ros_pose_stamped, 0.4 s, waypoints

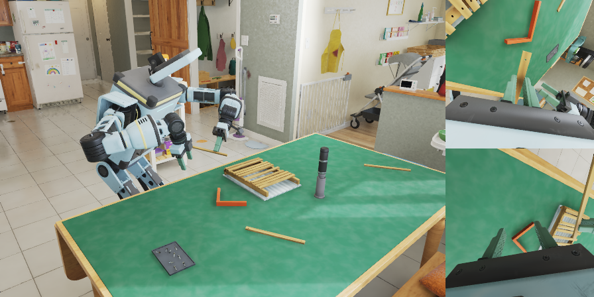R 440 -303 184, 6 33 -94, -1 94 33, 59. L 503 -117 179, -3 -72 -69, 18 -69 70, 15. Base. Camera 1090 -1533 804, -34 86 -37, 93 36 0
right_pose: {position: {x: 0.4398, y: -0.3028, z: 0.1842}, orientation: {x: -0.002, y: 0.985, z: 0.168, w: 0.030}}
right_gripper: {position: 0.0592}
left_pose: {position: {x: 0.5034, y: -0.1169, z: 0.1789}, orientation: {x: 0.917, y: 0.076, z: -0.049, w: 0.388}}
left_gripper: {position: 0.0145}
base: {forward: 0.0000, left: 0.0000, turn_left: 0.000}

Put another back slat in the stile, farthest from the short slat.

right_pose: {position: {x: 0.4392, y: -0.3052, z: 0.1828}, orientation: {x: -0.001, y: 0.985, z: 0.169, w: 0.030}}
left_pose: {position: {x: 0.5286, y: -0.0818, z: 0.1634}, orientation: {x: 0.922, y: -0.263, z: 0.060, w: 0.278}}
left_gripper: {position: 0.0000}
base: {forward: 0.0001, left: 0.0001, turn_left: 0.000}
